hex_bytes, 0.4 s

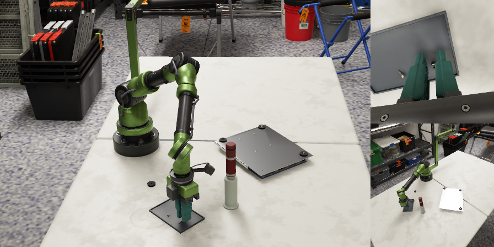R -45 991 1292, 0 100 0, 59 0 -81, 14. Camera 1019, -2 47 88, 100 4 0

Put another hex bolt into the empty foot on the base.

8158038847FF7FF81CD88
